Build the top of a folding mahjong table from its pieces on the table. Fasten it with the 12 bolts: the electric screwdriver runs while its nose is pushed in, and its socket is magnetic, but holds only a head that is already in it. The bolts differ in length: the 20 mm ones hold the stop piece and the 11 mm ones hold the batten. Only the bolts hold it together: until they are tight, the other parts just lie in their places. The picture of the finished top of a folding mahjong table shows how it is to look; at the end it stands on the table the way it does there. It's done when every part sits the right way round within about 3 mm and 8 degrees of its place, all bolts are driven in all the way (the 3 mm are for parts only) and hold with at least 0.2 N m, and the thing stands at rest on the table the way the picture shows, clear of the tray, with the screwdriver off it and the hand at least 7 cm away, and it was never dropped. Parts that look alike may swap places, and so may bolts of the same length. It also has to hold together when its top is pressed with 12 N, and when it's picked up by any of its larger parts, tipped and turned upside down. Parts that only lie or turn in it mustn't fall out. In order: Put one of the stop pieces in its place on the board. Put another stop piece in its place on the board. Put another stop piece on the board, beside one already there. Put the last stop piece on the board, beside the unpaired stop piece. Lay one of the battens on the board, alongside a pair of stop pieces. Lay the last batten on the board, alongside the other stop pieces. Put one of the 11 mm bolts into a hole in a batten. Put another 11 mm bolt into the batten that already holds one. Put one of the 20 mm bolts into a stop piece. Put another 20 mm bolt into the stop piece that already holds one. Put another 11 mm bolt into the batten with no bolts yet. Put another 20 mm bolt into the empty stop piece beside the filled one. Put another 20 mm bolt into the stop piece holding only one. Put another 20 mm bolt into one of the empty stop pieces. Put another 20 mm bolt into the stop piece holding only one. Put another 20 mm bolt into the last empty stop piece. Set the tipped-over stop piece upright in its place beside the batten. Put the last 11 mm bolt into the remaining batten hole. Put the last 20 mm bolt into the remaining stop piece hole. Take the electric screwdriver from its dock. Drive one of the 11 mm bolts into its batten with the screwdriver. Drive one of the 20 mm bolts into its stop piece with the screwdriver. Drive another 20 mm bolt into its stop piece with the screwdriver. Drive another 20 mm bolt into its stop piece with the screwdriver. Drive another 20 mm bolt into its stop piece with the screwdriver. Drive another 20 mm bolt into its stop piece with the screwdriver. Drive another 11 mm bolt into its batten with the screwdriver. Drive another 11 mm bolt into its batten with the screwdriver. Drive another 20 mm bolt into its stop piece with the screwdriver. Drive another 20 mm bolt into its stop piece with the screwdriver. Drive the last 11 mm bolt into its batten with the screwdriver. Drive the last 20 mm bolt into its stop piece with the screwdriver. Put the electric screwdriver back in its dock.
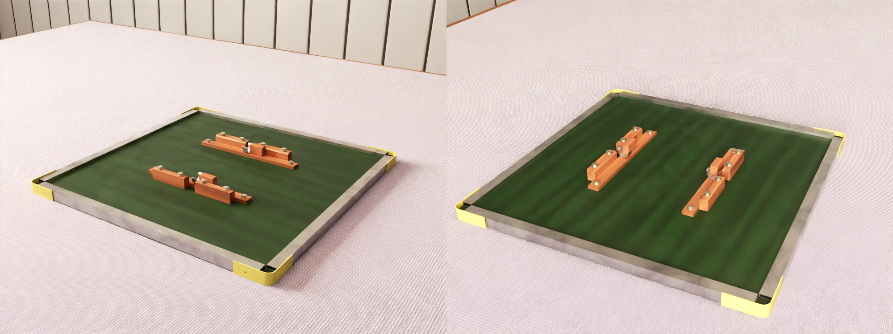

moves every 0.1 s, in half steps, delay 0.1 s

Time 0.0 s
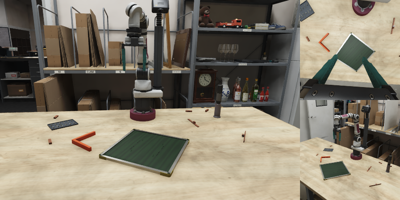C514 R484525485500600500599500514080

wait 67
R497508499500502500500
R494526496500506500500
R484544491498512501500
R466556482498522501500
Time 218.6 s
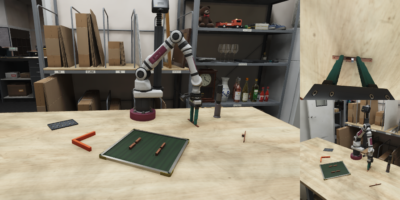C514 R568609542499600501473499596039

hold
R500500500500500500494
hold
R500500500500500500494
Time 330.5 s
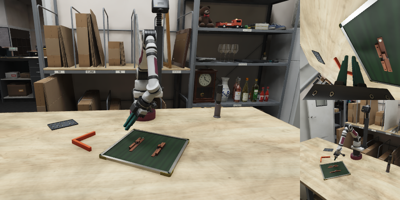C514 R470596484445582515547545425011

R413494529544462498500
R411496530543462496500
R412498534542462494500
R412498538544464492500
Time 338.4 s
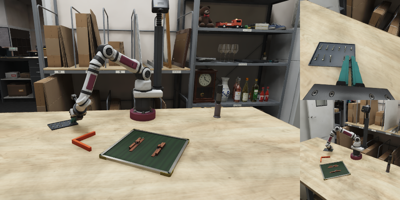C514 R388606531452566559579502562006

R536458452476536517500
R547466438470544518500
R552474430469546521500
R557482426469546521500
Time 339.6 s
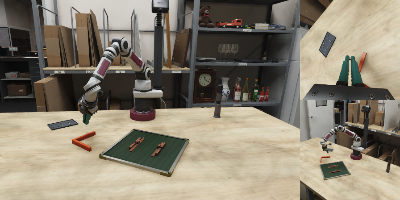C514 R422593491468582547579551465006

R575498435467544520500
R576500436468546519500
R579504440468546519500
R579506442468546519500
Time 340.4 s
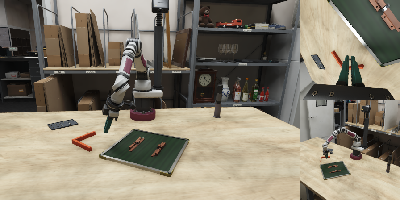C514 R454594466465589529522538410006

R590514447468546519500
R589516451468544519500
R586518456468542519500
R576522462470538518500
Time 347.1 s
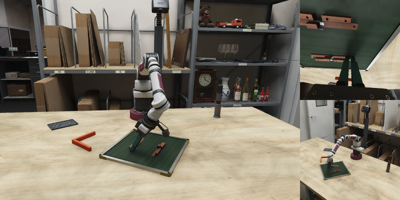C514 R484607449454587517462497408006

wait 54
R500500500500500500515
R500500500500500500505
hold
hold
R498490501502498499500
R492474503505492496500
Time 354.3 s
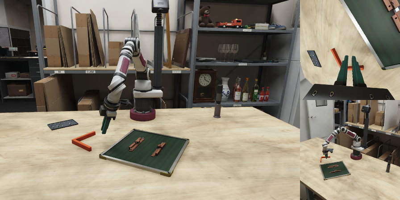C514 R446595470468590530542542419011

R424496557530454482500
R426498557532454481500
R427500558532454483500
R429502560530454483500
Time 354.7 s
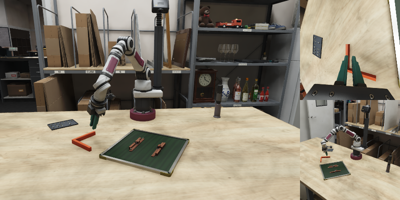C514 R431594482470587538571547447011

R429504560530454482500
R429504560530454482500
R430506562530454482500
R434508560530454483500
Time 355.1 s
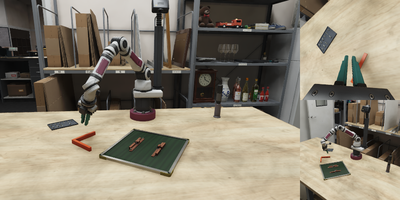C514 R417595494468583545589543483011

R434510562532454483500
R434510562532454481500
R435512564530454482500
R440516565530454482500
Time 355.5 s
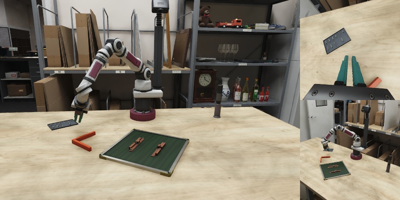C514 R403596507464578551593530520011

R445518561528456482500
R451522555527458485500
R463524542523464486500
R476528529520470489500
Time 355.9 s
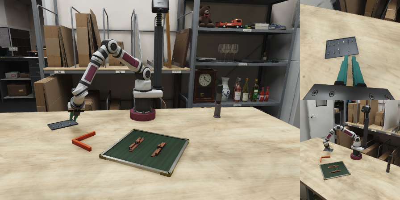C514 R392600519458573553585511552011

R486522515515480493500
hold
R498504501
hold
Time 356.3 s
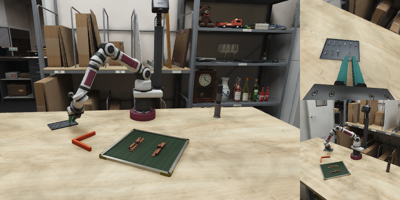C514 R389604524455571555577499564011

R500500500
hold
R500500500500498500500
R500500500
hold
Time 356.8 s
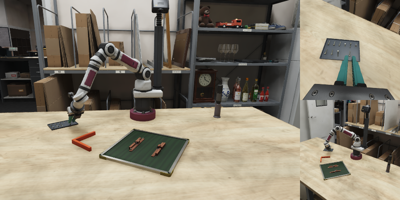C514 R389604524454570554576500565011

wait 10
R498500501
R489504510500504500500
R480510522500506500500
R480516522498506501500
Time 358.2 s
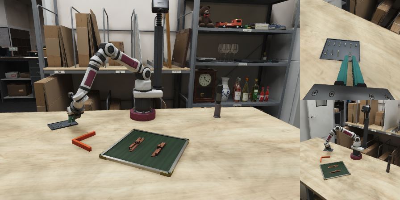C514 R388604524455570554577500564011

R487520513498504501500
R494516506500504500500
R498510501500502500489
hold
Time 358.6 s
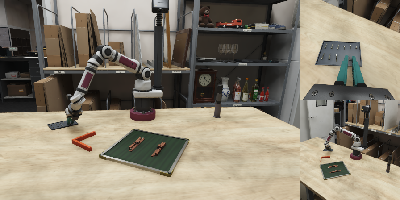C514 R385608528457571556579500561011

R500502500
hold
hold
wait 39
R502496499
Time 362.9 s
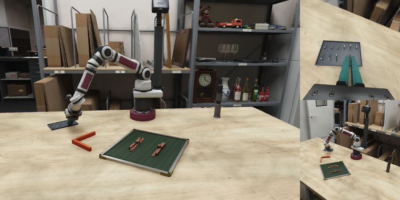C514 R385608527457571556579500561006

R503482497497498497500
R509466489494498494500
R525456473489498487500
R543458454485496480500
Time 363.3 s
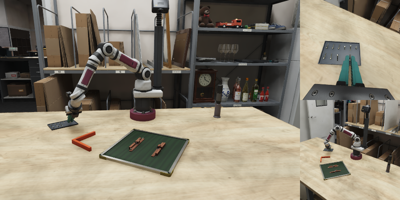C514 R386604526458574553578500562006

R557462438482494477500
R568470433478494474500
R574476431478496474500
R576480430478496474500
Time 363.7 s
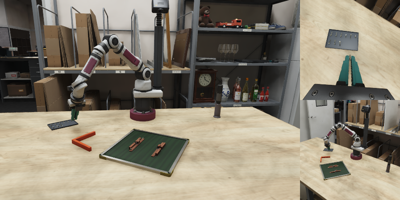C514 R398596514469586541575497566006

R578484431478494474500
R581488435476494472500
R582488436476494472500
R585488438476496472500
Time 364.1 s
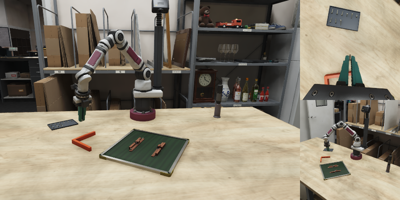C514 R414593500483595526572494570006

R585490438475494470500
R588494441475494470500
R588496443475494470500
R589498445478494472500
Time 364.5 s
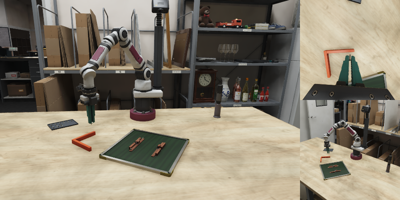C514 R431591488500600509567493574006

R590500447475494470500
R593502450475494470500
R593502452475494470500
R595504455475494470500
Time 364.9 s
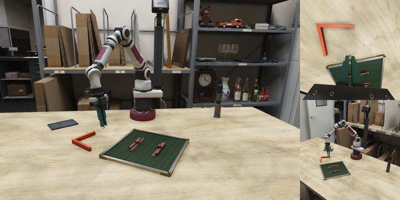C514 R449591477519598493563493578006

R593508458475494470500
R592510459476494472500
R587512462477494474500
R580514469477494474500
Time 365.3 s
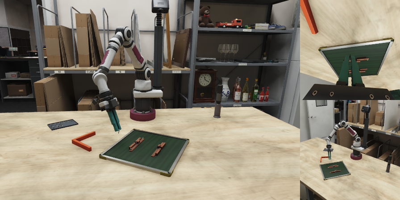C514 R468593468537591479558495581006

R568518477480496477500
R555518481483496480500
R538520487486496484500
R525520492489498487500
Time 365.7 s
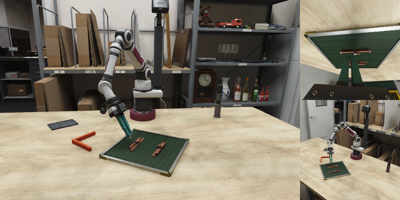C514 R481597463550581470555498584006

hold
hold
R500500500
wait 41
R503504501
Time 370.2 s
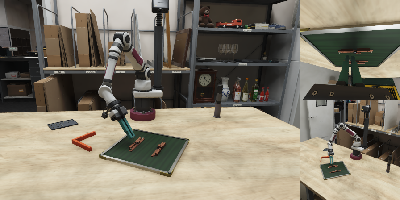C514 R483599463553578467554499584006

R503508501
R503510501
R502510499
R500508500
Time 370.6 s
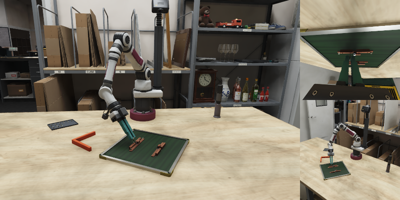C514 R483600463554578467554499584006

R500506500
R500504500
R500504500
R500504500
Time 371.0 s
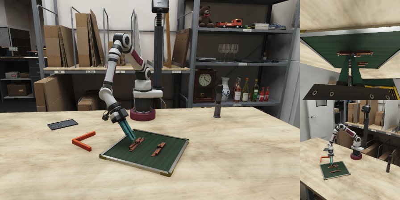C514 R484601463553578467554499584006

R500504500
hold
R500502500
hold
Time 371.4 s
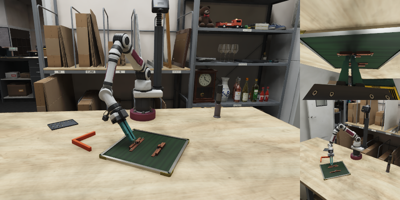C514 R484602463553578467554499584006

hold
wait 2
R500502500
R500506500
R500508500
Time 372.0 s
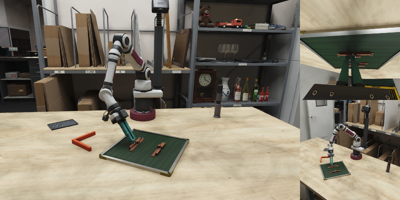C514 R484602463553578467554499584006

R500508500
R500508500
R500506500
R500504500
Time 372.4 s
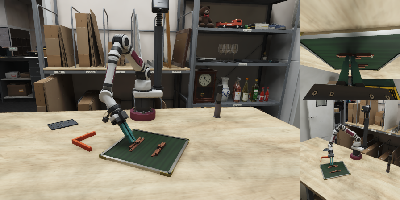C514 R484604463554578467554499584006

hold
hold
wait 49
R500500500499500498515
R500500500499500498505
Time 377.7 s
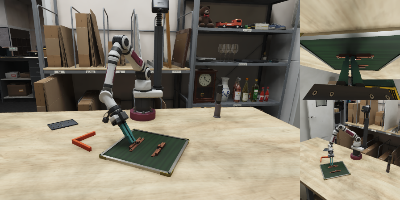C514 R484605463554578467554499584006

hold
hold
R498492501501498502500
R494474502501496504500
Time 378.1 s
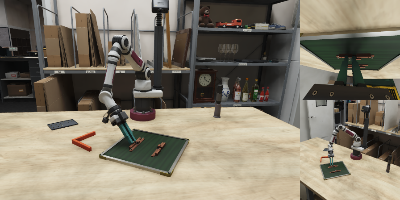C514 R484605463554577467554498584011

R476464504502496506500
R446464510508496510500
R420472514511496515500
R403480520515498520500
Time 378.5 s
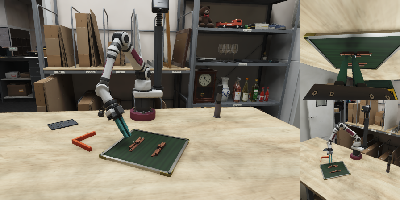C514 R476598464551581471552498586011

R394486525519498525500
R391490528522500528500
R392494530523502530500
R391496535524504532500
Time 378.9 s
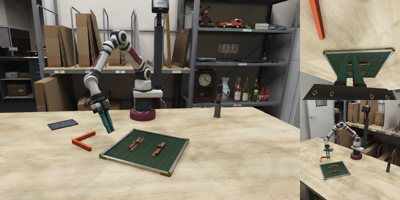C514 R455595470536592482552496586011

R392498536524504532500
R393498538524504534500
R395500540525506536500
R396500543527508535500
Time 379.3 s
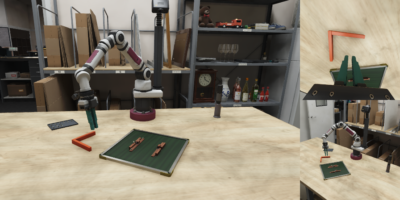C514 R433594477515599497555494583011

R398502547527508537500
R398504549527508537500
R397504552525508538500
R401506557525510536500
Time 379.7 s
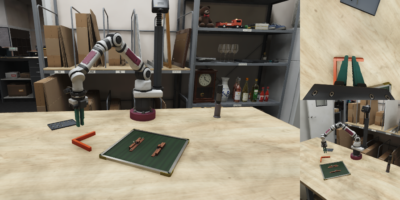C514 R413594487492599515562493579011

R404510560525510536500
R404512560525510538500
R409516560525508536500
R417518560524506534500
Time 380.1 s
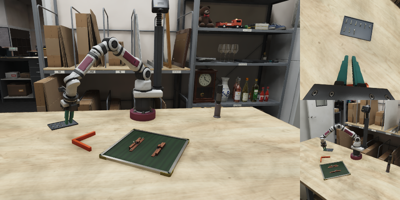C514 R394596499471590532568496573011

R426520557523506530500
R438522548520504527500
R453524537517500524500
R469526527515498518500
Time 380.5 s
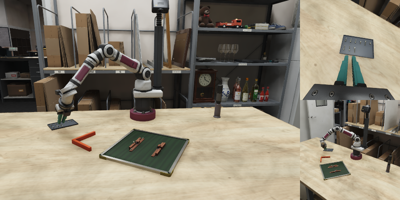C514 R380600510456577546572499570011

R482522517510496511500
hold
R499504503
R500502500501500502500
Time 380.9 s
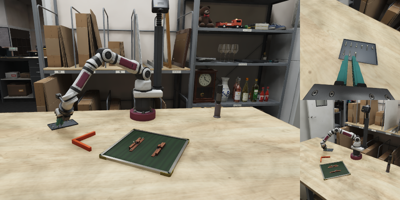C514 R376604513451571549570500571011

hold
hold
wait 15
R497500503
R489504510
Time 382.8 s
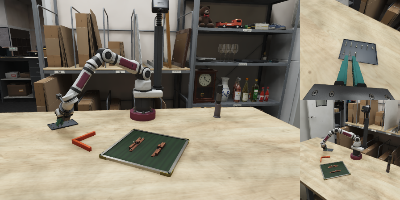C514 R376604513450571550570500571011

R482508517
R480510517502498499500
R484512514502496499500
R488514508
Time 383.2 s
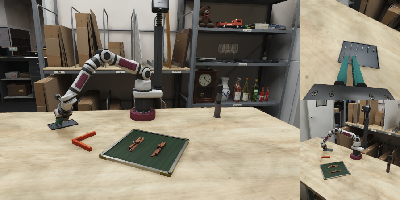C514 R373605515450571550570499571011

R495514504
R500510500
R500506500498500501489
R500504500
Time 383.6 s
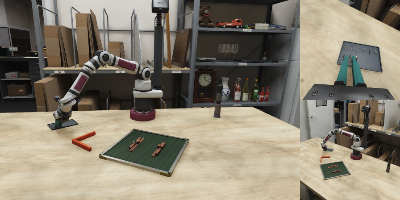C514 R372608517450571550569499572011

R500502500500500500500
hold
hold
hold
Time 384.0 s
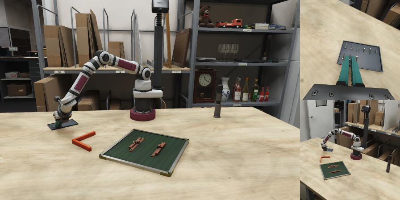C514 R372608516449571549569499572006

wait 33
R501490497
R504474494497498497500
R518460483492498490500
R537456466490496482500
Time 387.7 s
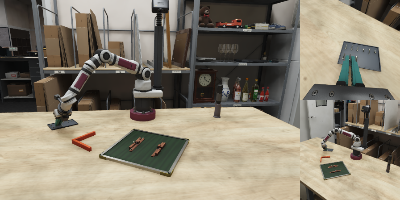C514 R373605516450572548569500573006

R556458447486494477500
R572466438485494473500
R579472433482494472500
R583478432482494470500
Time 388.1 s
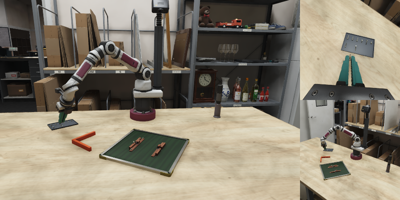C514 R385597505460583538565497576006

R587480433482494470500
R588482435482494470500
R591486438482494470500
R593490439482494470500
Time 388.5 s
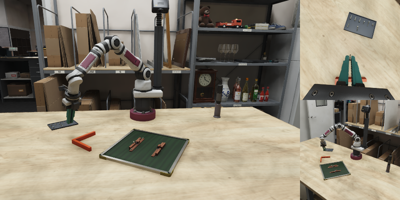C514 R402593491475594525561495579006

R595492443482494470500
R595494445482494470500
R595494445481492468500
R597496448479492469500
